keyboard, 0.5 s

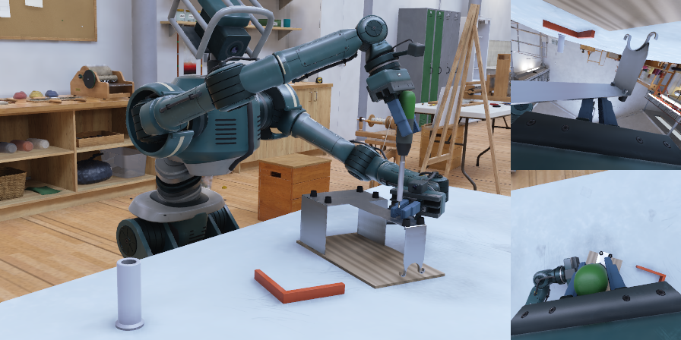R 311 157 1225, 39 88 -27, -57 0 -82, 32. L 308 334 1239, -58 5 -82, 82 0 -58, 11. Base. Camera 465, 0 20 98, 100 -2 0

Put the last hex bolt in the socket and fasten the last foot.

R> d3 r8 s37 x32
